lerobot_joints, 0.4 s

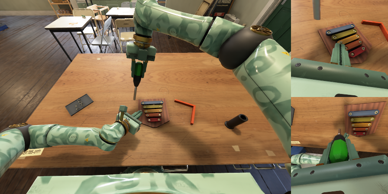R joints 105 5 -87 64 150 -115 88, 512 30 253, -27 18 -95, 14 -96 -22, 34. L joints 52 40 -93 131 5 -73 -87, 410 27 71, 71 -50 -50, -57 -82 0, 3. Torso joints 277. Base. Camera 166 -1 544, 60 -1 -80, -1 -100 0
{"right_j1.pos": 105.0, "right_j2.pos": 4.9, "right_j3.pos": -87.4, "right_j4.pos": 63.6, "right_j5.pos": 149.8, "right_j6.pos": -114.8, "right_j7.pos": 88.4, "right_grip.pos": 31, "left_j1.pos": 52.5, "left_j2.pos": 39.7, "left_j3.pos": -93.3, "left_j4.pos": 130.6, "left_j5.pos": 4.6, "left_j6.pos": -72.7, "left_j7.pos": -86.6, "left_grip.pos": 2, "t1.pos": 277.4, "forward.pos": 0.0, "left.pos": 0.0, "turn_left.pos": 0.0}

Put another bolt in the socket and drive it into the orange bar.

{"right_j1.pos": 104.1, "right_j2.pos": -0.2, "right_j3.pos": -86.7, "right_j4.pos": 54.2, "right_j5.pos": 151.5, "right_j6.pos": -116.8, "right_j7.pos": 85.4, "right_grip.pos": 0, "left_j1.pos": 58.2, "left_j2.pos": 50.5, "left_j3.pos": -93.0, "left_j4.pos": 129.5, "left_j5.pos": 4.2, "left_j6.pos": -58.3, "left_j7.pos": -89.2, "left_grip.pos": 0, "t1.pos": 277.5, "forward.pos": 0.0, "left.pos": 0.0, "turn_left.pos": 0.0}
